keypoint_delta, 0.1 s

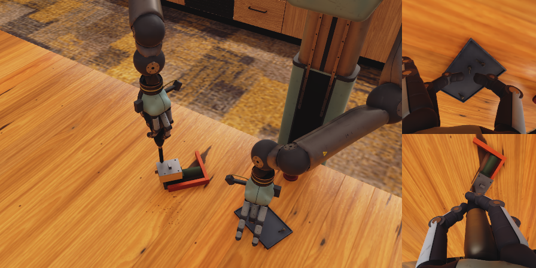R -128 715 778, -2 100 3, 72 3 -69, 25, tips 0 -10 144, 23 2 146, 0 33 146, -23 -1 145. L 159 895 616, -2 100 -5, 35 5 93, 15, tips 0 17 129, 23 -101 131, 0 -15 131, -23 -102 129. Base. Camera 1679, 0 69 73, 100 0 0

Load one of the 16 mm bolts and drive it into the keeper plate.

R501504500510500491489500511t500517492i500499500m500475492r500499499 L500500500498500496501500504t500500500i500498498m500500500r500500500 B500500500
